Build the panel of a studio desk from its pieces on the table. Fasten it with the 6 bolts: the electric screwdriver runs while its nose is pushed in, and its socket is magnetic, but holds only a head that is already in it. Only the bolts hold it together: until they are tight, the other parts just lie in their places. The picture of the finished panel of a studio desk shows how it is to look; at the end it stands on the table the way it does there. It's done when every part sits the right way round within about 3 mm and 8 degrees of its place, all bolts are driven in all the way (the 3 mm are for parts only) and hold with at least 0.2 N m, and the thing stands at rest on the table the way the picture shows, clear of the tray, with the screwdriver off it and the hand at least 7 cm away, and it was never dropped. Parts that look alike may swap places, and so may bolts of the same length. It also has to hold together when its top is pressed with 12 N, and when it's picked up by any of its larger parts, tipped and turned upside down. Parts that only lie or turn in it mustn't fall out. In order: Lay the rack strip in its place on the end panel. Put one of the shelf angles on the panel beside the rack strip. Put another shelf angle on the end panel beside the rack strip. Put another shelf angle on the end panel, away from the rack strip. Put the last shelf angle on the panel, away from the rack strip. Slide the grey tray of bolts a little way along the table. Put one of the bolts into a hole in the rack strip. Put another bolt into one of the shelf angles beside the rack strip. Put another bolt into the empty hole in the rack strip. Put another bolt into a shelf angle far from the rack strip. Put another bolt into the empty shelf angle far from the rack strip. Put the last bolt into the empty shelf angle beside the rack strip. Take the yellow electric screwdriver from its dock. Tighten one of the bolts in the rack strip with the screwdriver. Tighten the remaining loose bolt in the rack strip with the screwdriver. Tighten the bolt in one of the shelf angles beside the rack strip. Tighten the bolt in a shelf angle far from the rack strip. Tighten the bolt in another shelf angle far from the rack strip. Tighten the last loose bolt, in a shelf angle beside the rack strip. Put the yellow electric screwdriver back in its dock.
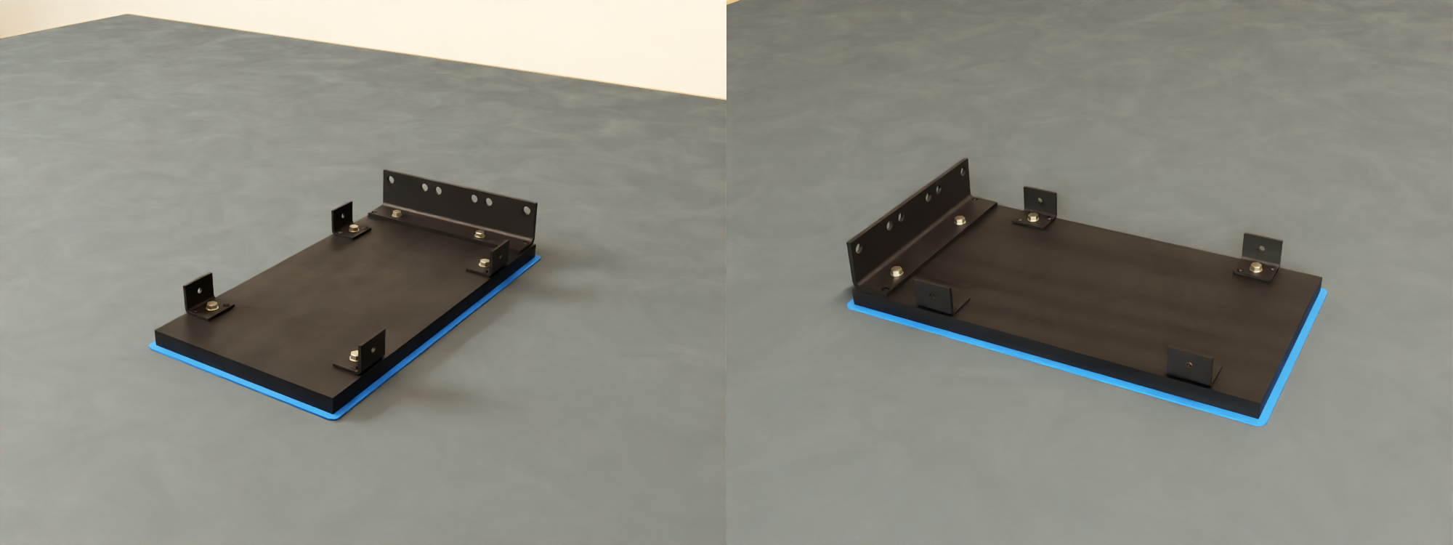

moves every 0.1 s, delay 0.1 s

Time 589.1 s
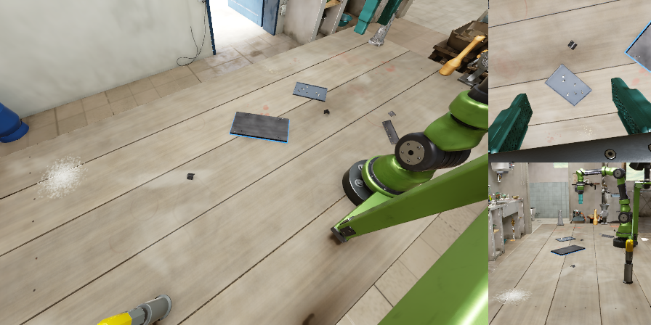C559 R582559399500600500417500444094e593504322

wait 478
R502502499500501500500
R506506498500502500500
R511513496500504500460
R518521493500506500460
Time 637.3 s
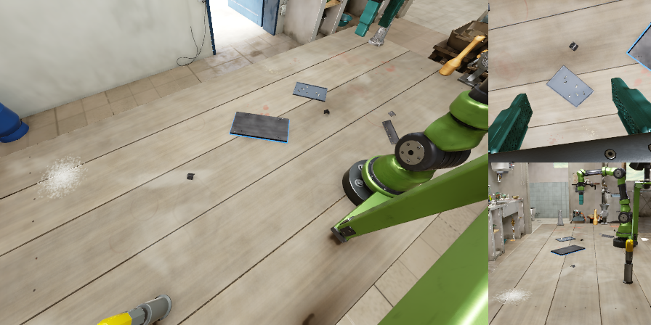C559 R584561398500600500416500446094e593504321

R525528491500508500460
R529532488500510500500
R531535486500511500460
R533537485500511500472
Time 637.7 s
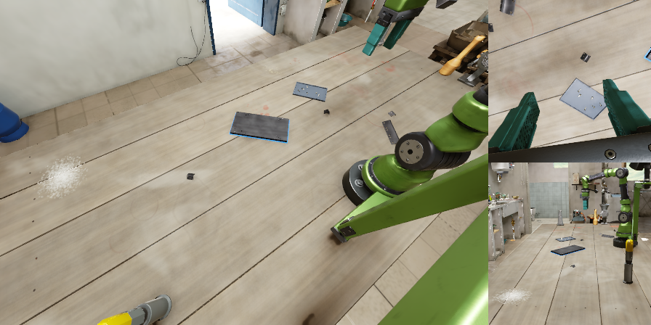C559 R595573394500600500410500457068e595504318

R532537484500510500500
R531534484500510500500
R531532482500510499500
R530533480500510499500
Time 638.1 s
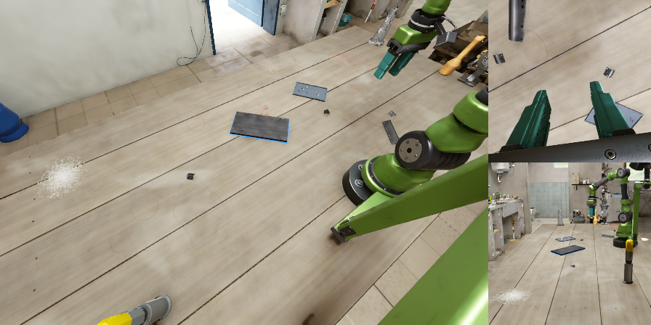C559 R609589387499600500404499472048e596503316

R529533478500510500500
R529533477500510500500
R528534476500510500500
R527534475500510500500
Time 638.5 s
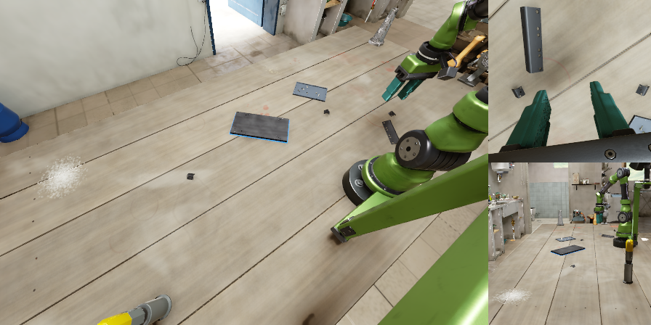C559 R622604378499600500401500487048e598503317

R525533473500509499500
R523532471500509499500
R520530473499508500500
R516527478499507500500
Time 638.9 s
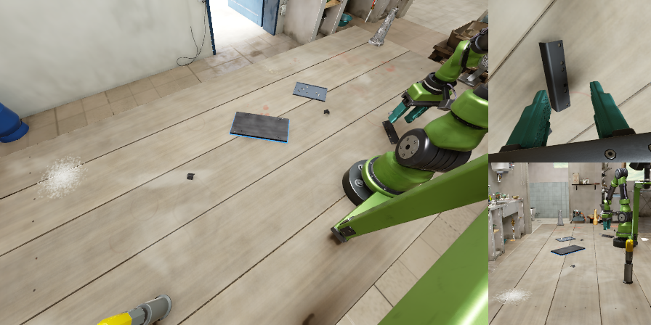C559 R633619366500600500400500502048e601504322

R511522485500505499500
R505517492500503499500
R502512498
R500508500
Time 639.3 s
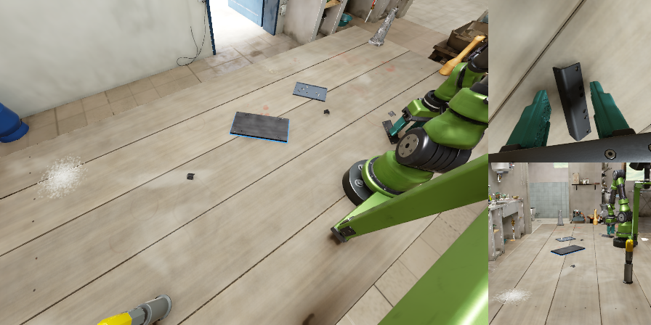C559 R637628360500600500400500508048e604506329

R500505500
R500502500
hold
hold
hold
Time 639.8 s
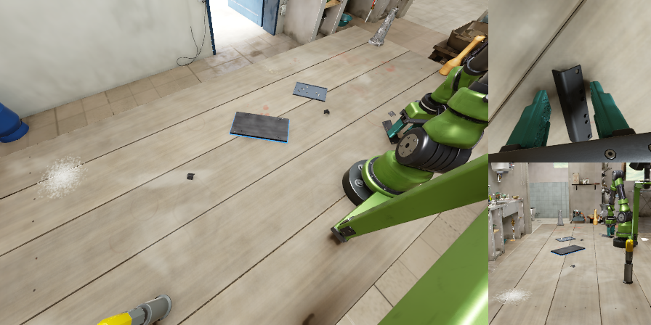C559 R637630361500600500400500508048e605507331

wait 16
R500500500500500500495
R500503500
R499506500
R499508500499500499505
R499509500
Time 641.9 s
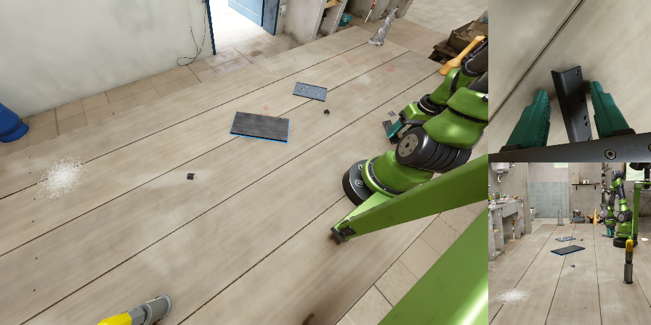C559 R637631361501600500400501508043e606508332

R499508500
R500507500
R500505501
R500502501
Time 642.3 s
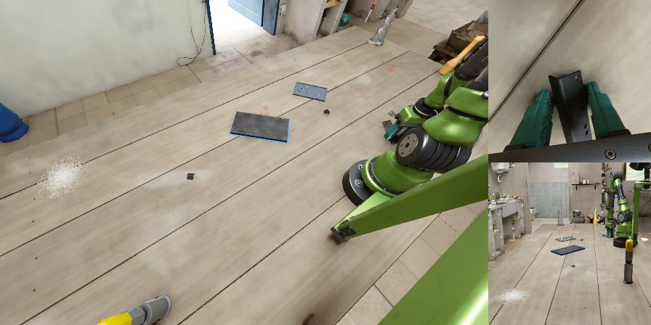C559 R637635361501600499400501508043e607509336

R500502501500500500496
hold
hold
R501502500500500499496
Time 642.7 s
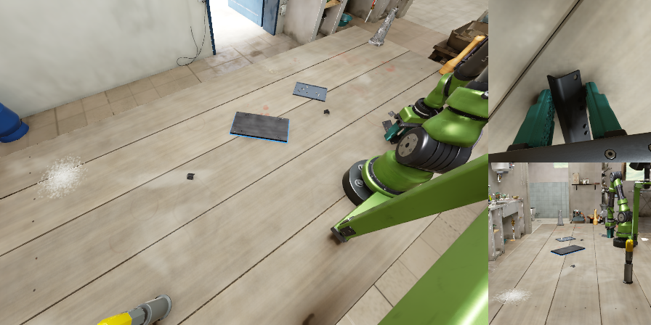C559 R637635361501600499400501508039e607509336

hold
R501502500500500499496
hold
R501502499499500499496
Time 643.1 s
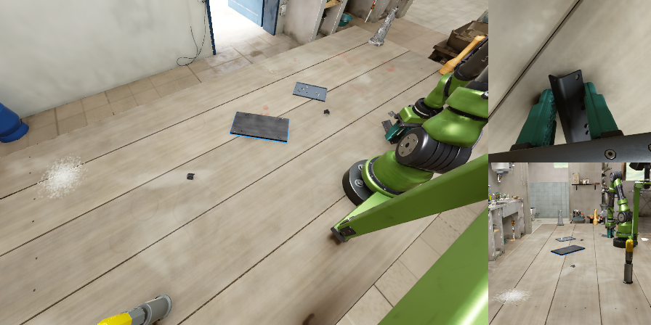C559 R637635361501600499400501507035e607509336

hold
hold
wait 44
R501500499
R501496499
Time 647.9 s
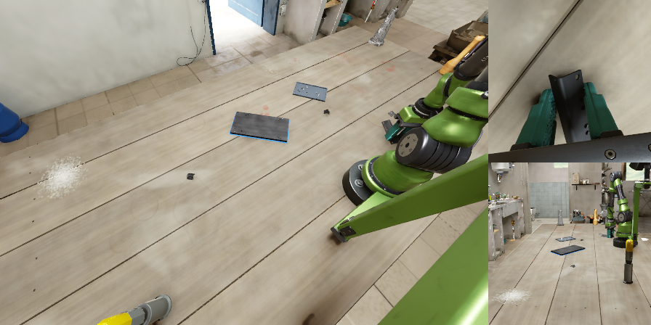C559 R637635361501600499400501507034e607509336

R499489501498500500500
R497480502497500501500
R492475504494501501500
R481473510490501501500
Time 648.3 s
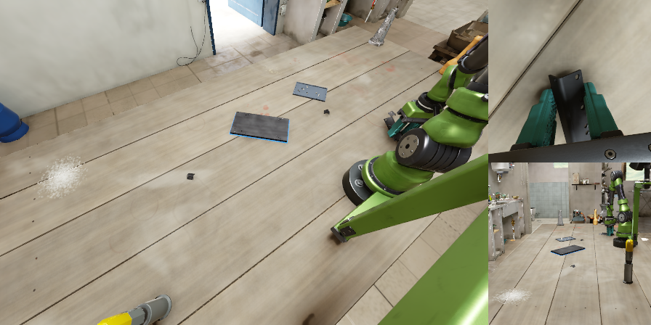C559 R636629361501600495400501508034e605508333

R470475515485501501500
R463480517482502502500
R458486516480502503500
R455491514478502503500
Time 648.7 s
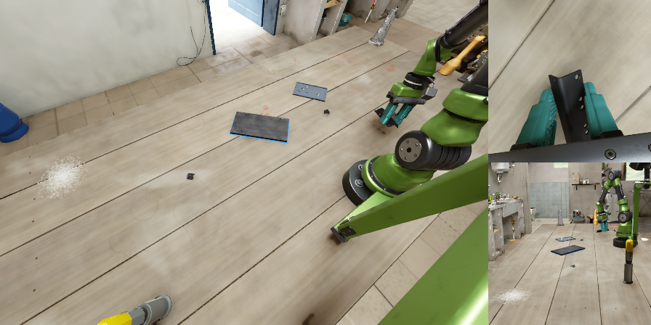C559 R622619367499596472400502510034e598507334

R453494511477502503500
R452496507477502504500
R453496504476502504500
R454495500476502504500
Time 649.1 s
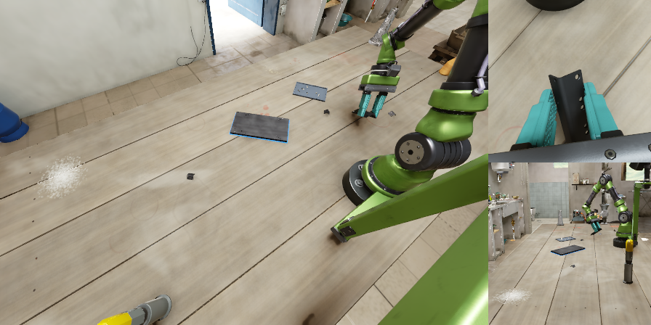C559 R601616371494580440401501511034e592515349

R454494496476502504500
R454493492476502505500
R454492489476502505500
R455490485476502504500
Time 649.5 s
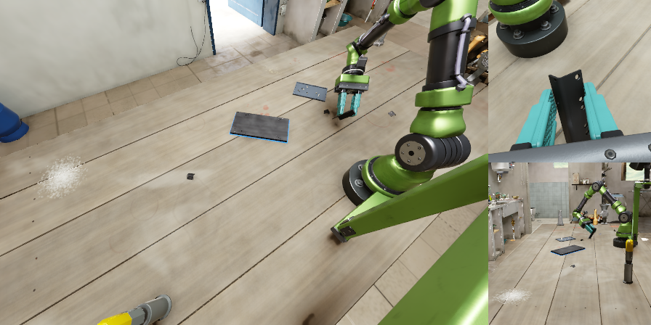C559 R581613369489553416401500513034e586525362

R456489482477502504500
R457489479477503504500
R460492479478502504500
R468497480481502504500
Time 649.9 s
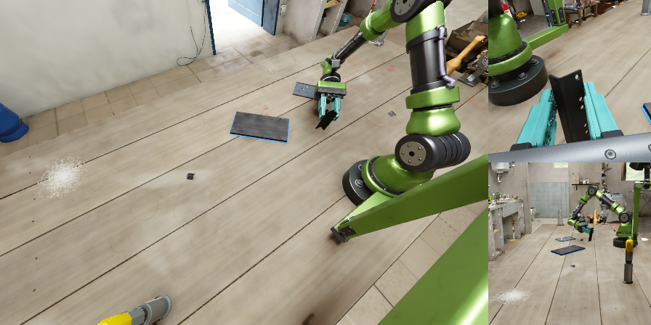C559 R562609360485520403401501516034e582534369

R478503484486502503500
R488508491492501502500
R496510497496500501500
R500508499
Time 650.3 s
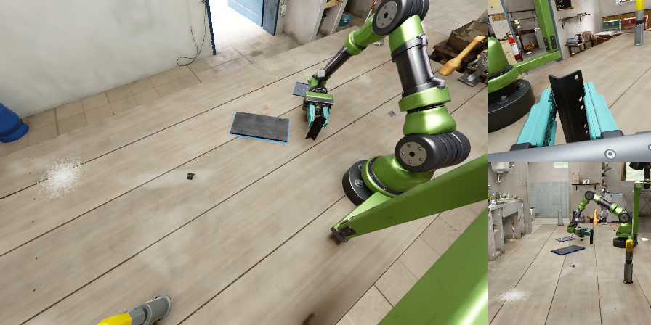C559 R554611354483501401401500517034e579542374

R500505500
hold
R500501500500500500500
R501500500
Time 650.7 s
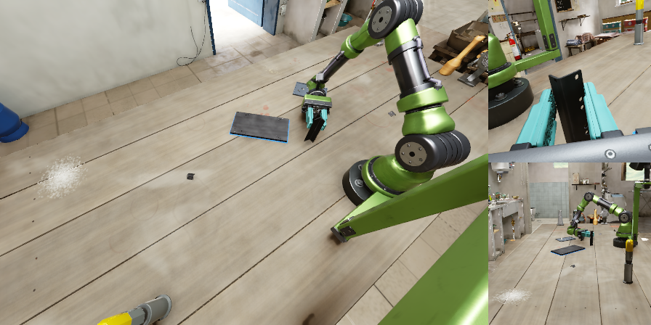C559 R554613354483501401401500517034e578545375

hold
hold
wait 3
R499501500
hold
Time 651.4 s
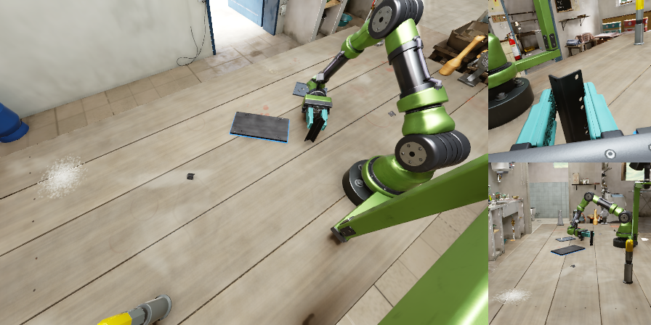C559 R554613354483500402402500517034e578545375

R500501500
R500501500
R500501500
R500501500
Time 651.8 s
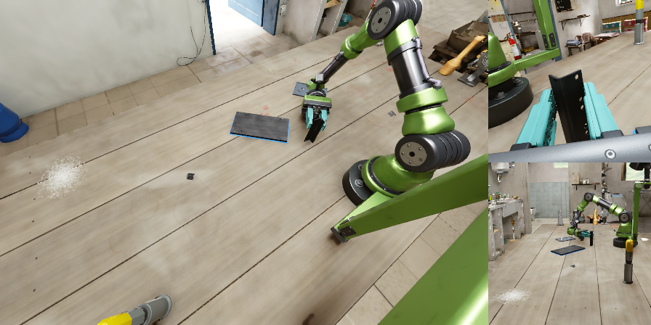C559 R554613354483500402402500517034e578545375

R501502500
hold
R500500500
hold
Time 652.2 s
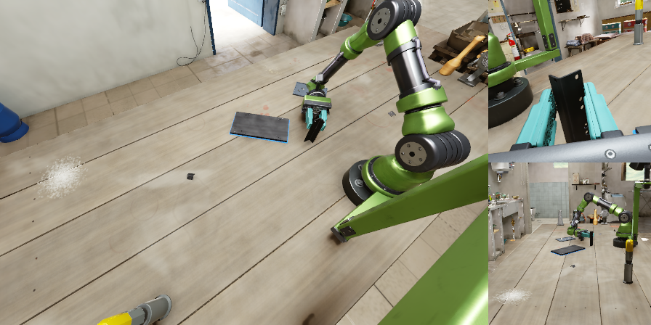C559 R554613354483500402402500517034e578546375

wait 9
R501500500500500500514
hold
hold
hold
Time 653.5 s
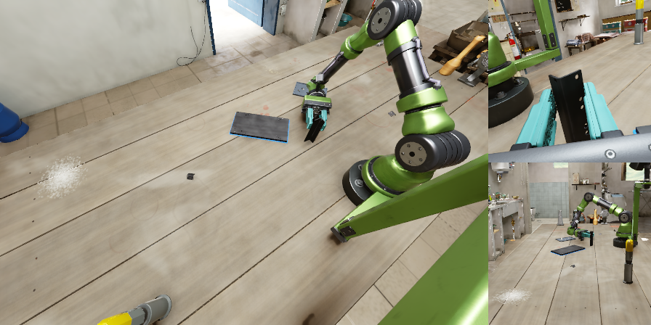C559 R554613354483500402402500517037e578546375

hold
hold
R500500501
R501500506
R502501511500500500476
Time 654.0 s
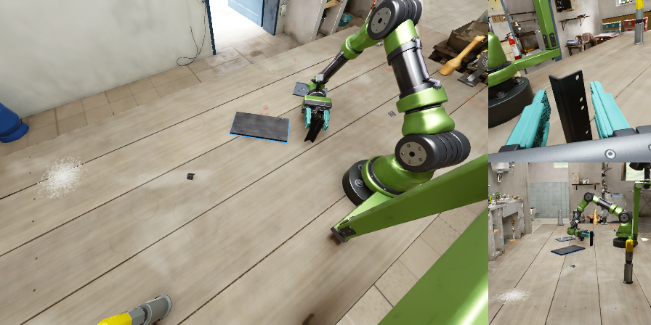C559 R554613355483500401401500517048e578546375

R503500517502498499500
R502499519506494499500
R499496515512487499500
R496494509516481499500
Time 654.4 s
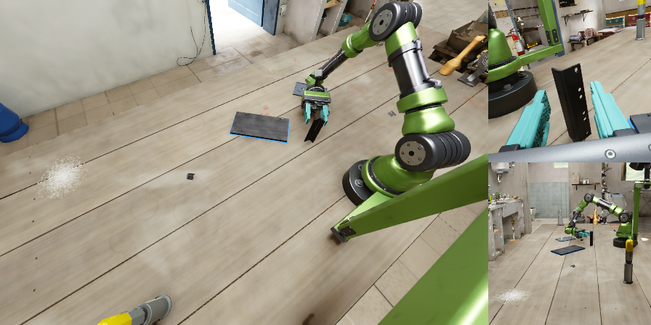C559 R555613361487505401401500513048e581547377

R494495505515478500500
R493496502513476501500
R492496500511475502500
R492497500510475503500
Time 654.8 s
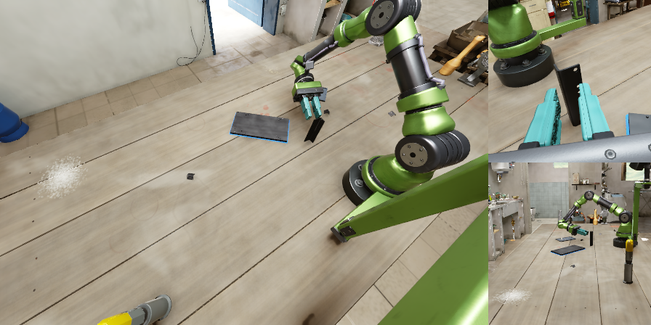C559 R553611364518526405402500481024e573542372

R492498499508474504500
R492499497506473503500
R492500495504473503500
R493501495502473502500
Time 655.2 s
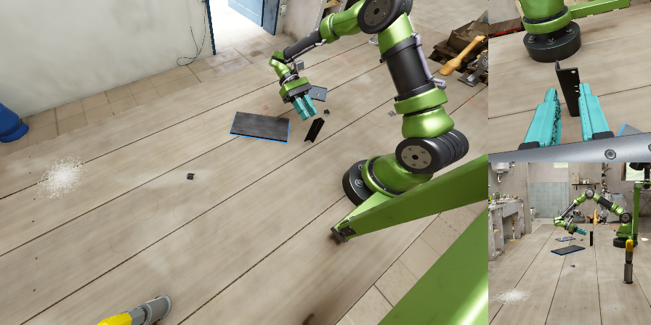C559 R549610363551539423417500444024e564539366

R493501494501473501500
R494502492500473500500
R495503492499473499500
R496504492499473497500
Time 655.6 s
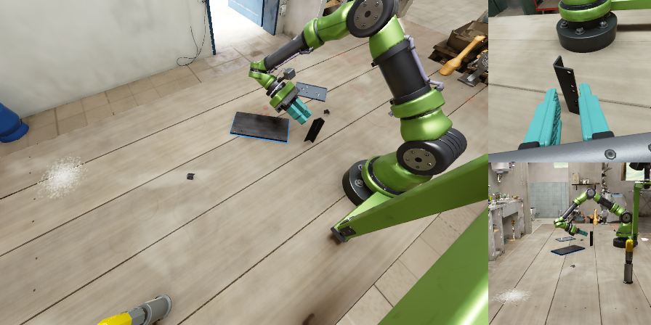C559 R546611360577542451446500416024e555538359

R497506491499474496500
R498507491499474494500
R498507490499474492500
R499508491499475490500
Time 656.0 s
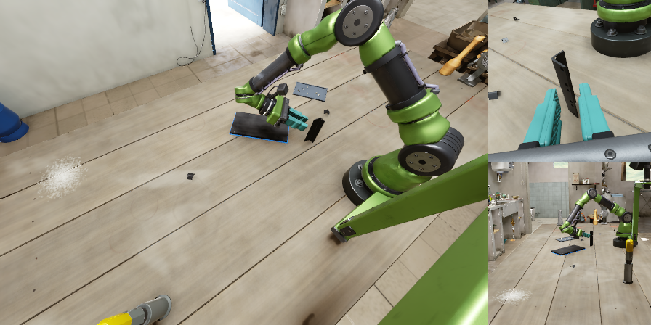C559 R545613357592536485484500401024e546539351

R502508492500475489500
R503508493501476488500
R503508496503480488500
R504508498504483488500e483516486
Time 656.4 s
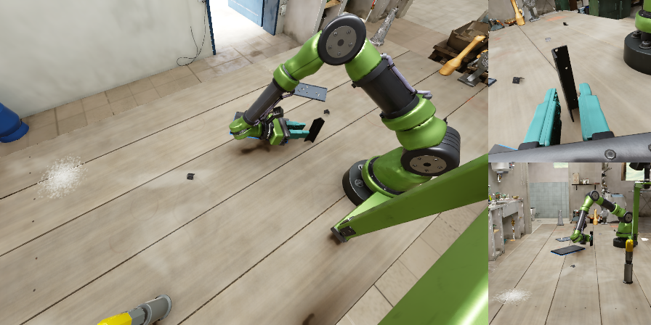C559 R545617353596520522522500403024e536542341

R504507500504487490500
R502506502503492492500
R501503502502495495500
R501502501501497497500
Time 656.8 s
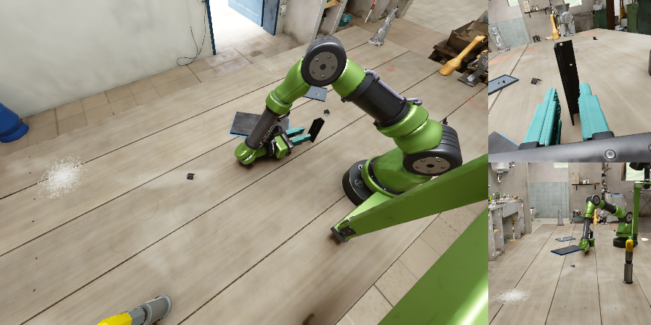C559 R547620353591503541541500409024e530549335

hold
hold
R500500500500500500500
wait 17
R501500501500500500497
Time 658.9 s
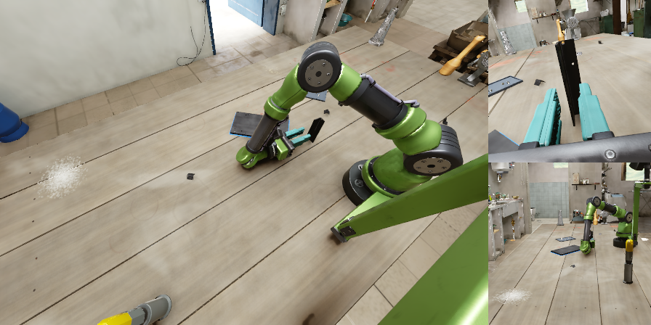C559 R547620353590500544544500410024e529550334

R503500503
R506500505
R508500505500501500500
R509500505
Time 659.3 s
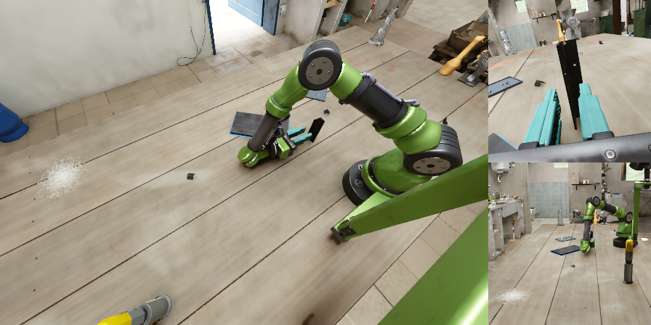C559 R549620355590500544544500410021e529550335

R509500505
R508500505500500499500
R506500503
R505500502
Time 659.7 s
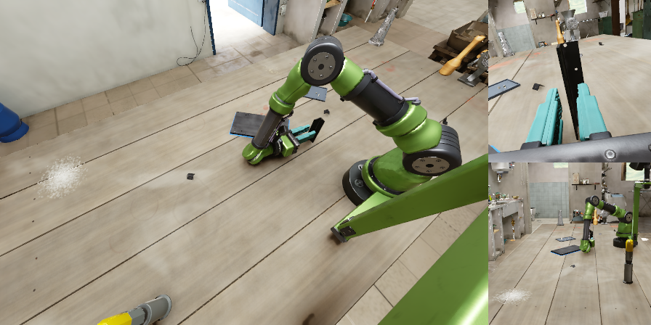C559 R553620357590499543543500410021e531549338

R503500502500500500503
hold
hold
R500500500500500500497
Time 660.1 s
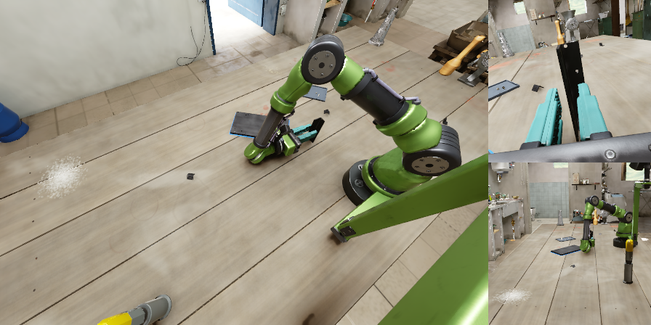C559 R554620358590499543543500410024e531549339

hold
hold
hold
R500500500500500500497
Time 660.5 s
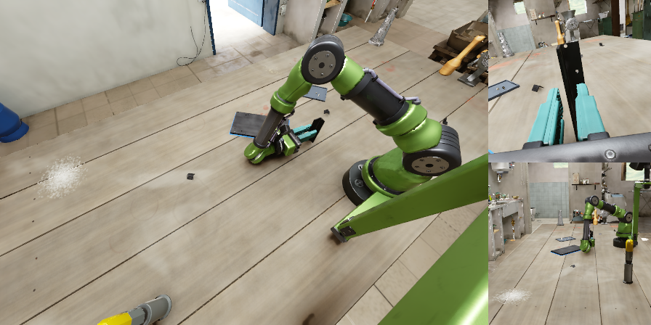C559 R554620358590499543543500410019e531549339

hold
R500500500500500500497
hold
R500500500500500500497
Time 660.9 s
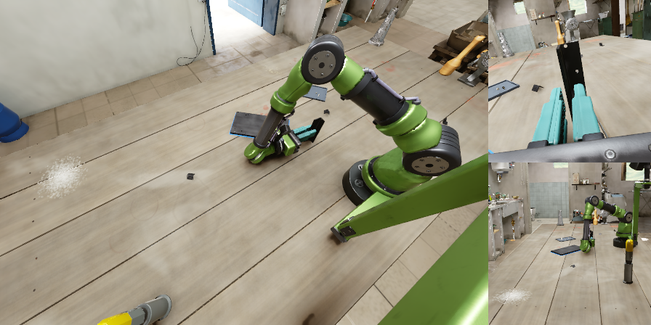C559 R554620358590499543543500410013e531549339

hold
R500500500500500500497
hold
R500500500500500500497
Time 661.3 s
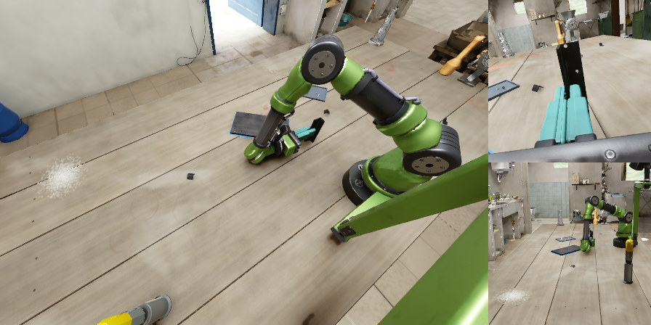C559 R554620358590499543543500410004e531549339

hold
hold
hold
hold
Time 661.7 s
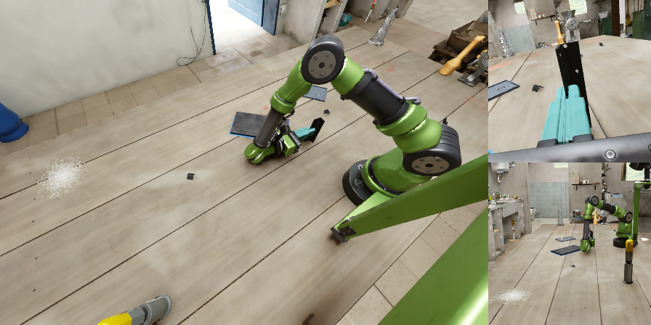C559 R554620358590499543543500410002e531549339

R500500500500500500507
hold
hold
hold
hold
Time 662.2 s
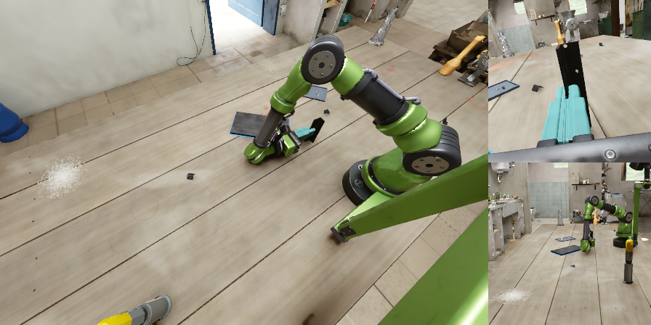C559 R554620358590499543543500410002e531549339

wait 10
R500496500500500501500
R500491500500499502500
R494488502498497505500
R484486507495494509500
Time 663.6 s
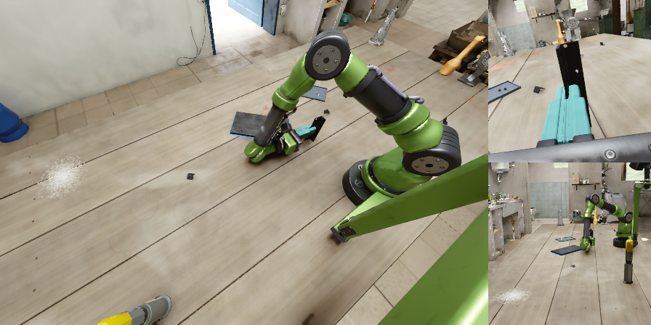C559 R554618358590502544544500410002e532547339

R473488511492490514500
R464492513489487518500e521474503
R461496515487486520500
R462497516486486519500
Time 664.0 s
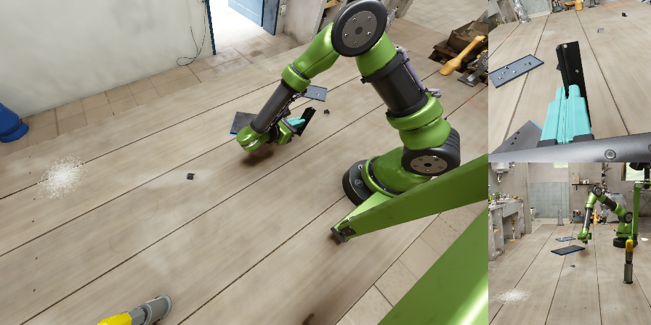C559 R540614362578529555558500419002e539536338

R463499515485485518500
R463500515483485518500
R463500514482486517500
R462500513482486516500e525492516
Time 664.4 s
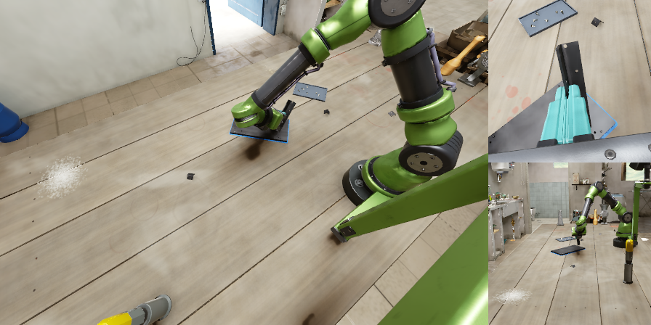C559 R524613369553561558574499433002e550527342

R462501513481485515500
R462501514480485514500
R462502514479486513500
R461504514478486511500
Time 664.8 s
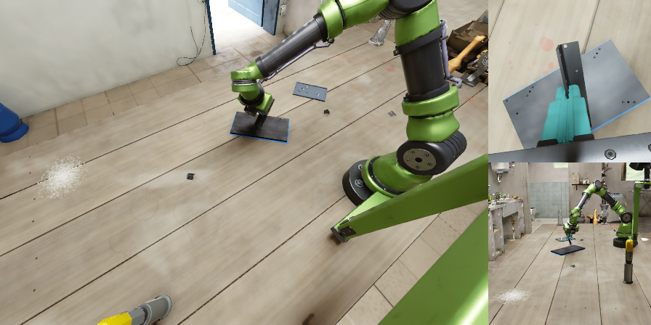C559 R507613374525586545587500451002e559526350

R461508515478485510500e505525529
R462512516478485509500
R465515515479487507500
R471517511482489506500
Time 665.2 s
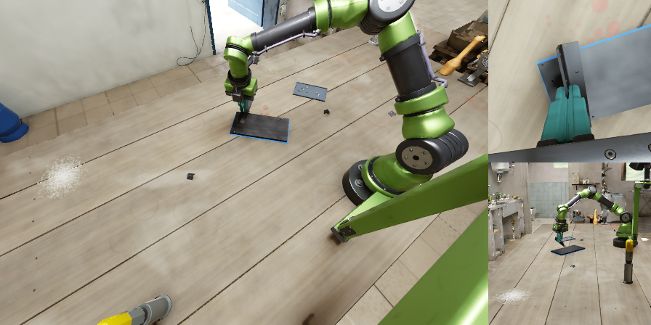C559 R490617381506598517596499472002e561535361

R481518506488493504500
R491517502493496501500
R497513500497498500500
R499508500498499500500
